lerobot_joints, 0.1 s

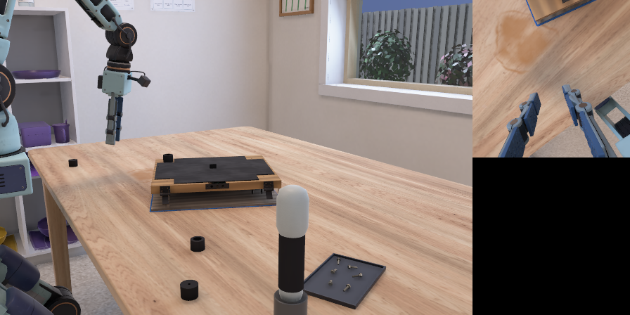R joints -32 14 -12 123 12 50 42, 350 160 129, -13 7 -99, -50 -87 0, 42. Torso joints 279. Base. Camera 5 -1142 375, 48 84 -24, 87 -50 -1
{"j1.pos": -32.1, "j2.pos": 13.8, "j3.pos": -11.8, "j4.pos": 122.9, "j5.pos": 12.0, "j6.pos": 50.0, "j7.pos": 42.3, "grip.pos": 31, "t1.pos": 279.2, "forward.pos": 0.0, "left.pos": 0.0, "turn_left.pos": 0.0}

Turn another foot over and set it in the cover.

{"j1.pos": -43.5, "j2.pos": 9.6, "j3.pos": -10.2, "j4.pos": 128.2, "j5.pos": 1.7, "j6.pos": 42.6, "j7.pos": 62.2, "grip.pos": 31, "t1.pos": 279.2, "forward.pos": 0.0, "left.pos": 0.0, "turn_left.pos": 0.0}
